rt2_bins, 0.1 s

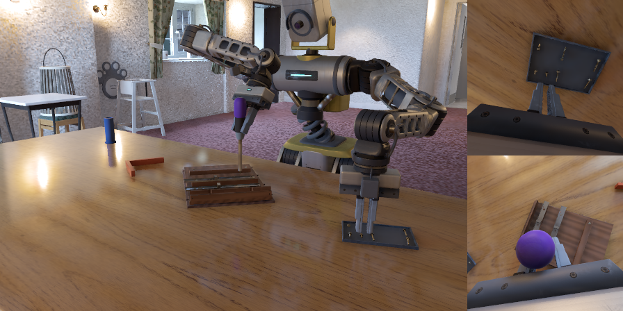R 434 -12 937, 50 -10 -86, -19 -98 0, 29. L 551 392 799, 1 0 -100, -39 92 -1, 10. Base. Camera 1312 636 1151, -77 -59 -26, -61 79 0

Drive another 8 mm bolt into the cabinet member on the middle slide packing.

0 128 128 127 128 128 128 255 127 128 128 128 128 128 232 128 128 128
